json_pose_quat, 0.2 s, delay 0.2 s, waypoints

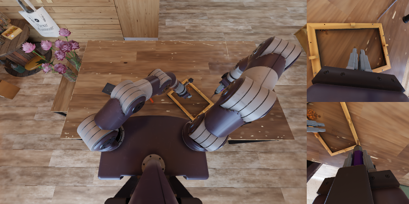R 386 -453 210, 0 1 -100, 50 -86 -1, 31. L 394 -276 79, 5 -61 -79, -93 -32 19, 10. Base. Head 0 68. Camera 0 -4 920, 37 0 -93, 0 -100 0
{"right": {"position": [0.386, -0.453, 0.210], "rotation": [0.004, -0.966, -0.260, -0.001], "gripper": 0.031}, "left": {"position": [0.394, -0.276, 0.079], "rotation": [0.254, 0.788, -0.523, 0.202], "gripper": 0.010}, "base": [0.000, 0.000, 0.000], "head": [-0.001, 1.185]}

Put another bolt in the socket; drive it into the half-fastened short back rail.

{"right": {"position": [0.385, -0.453, 0.212], "rotation": [0.003, -0.966, -0.260, -0.002], "gripper": 0.000}, "left": {"position": [0.404, -0.236, 0.089], "rotation": [0.301, 0.893, -0.288, 0.171]}, "base": [0.000, 0.000, 0.001], "head": [0.006, 1.187]}
